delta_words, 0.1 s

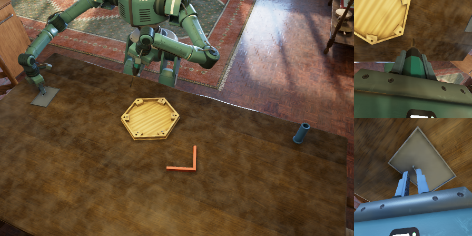R -754 1080 1108, 0 100 0, 69 0 -72, 18. L -192 861 1035, -32 94 12, -86 -34 37, 34. Base. Camera 1111, 0 77 64, 100 0 0

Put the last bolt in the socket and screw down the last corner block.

R left 1 up 3 near 6 ccw 4 L up 1 close 34 B500500500
